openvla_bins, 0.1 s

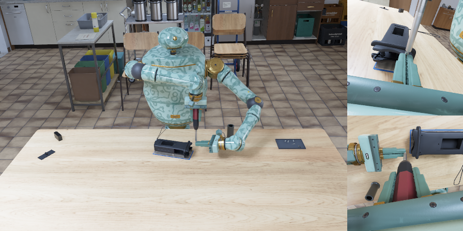R 116 17 1725, 4 86 51, -100 0 9, 30. L 132 153 1798, -93 3 36, 31 -47 83, 2. Base. Camera 1078, -4 -87 -48

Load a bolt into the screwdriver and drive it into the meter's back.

129 129 128 128 128 128 0 128 128 128 128 128 128 0 128 128 128
